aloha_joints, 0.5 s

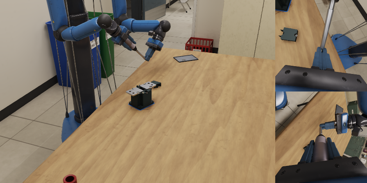R joints -21 -3 117 39 -89 32, 402 60 216, 8 70 -71, 0 72 70, 35. L joints 18 -3 100 40 -107 80, 400 179 106, 1 -64 -77, -100 0 -1, 3. Torso joints 736. Base. Camera 1642 -910 737, -69 56 -46, 64 77 -2
[0.317, -0.058, 1.752, 0.693, -1.865, 1.400, 0.03, -0.374, -0.045, 2.048, 0.674, -1.560, 0.556, 0.37, 0.736, 0.000, 0.000, 0.000]

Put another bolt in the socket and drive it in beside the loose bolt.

[0.313, -0.060, 1.753, 0.698, -1.862, 1.403, 0.23, -0.371, -0.046, 2.048, 0.679, -1.560, 0.556, 0.28, 0.736, 0.000, 0.000, 0.000]
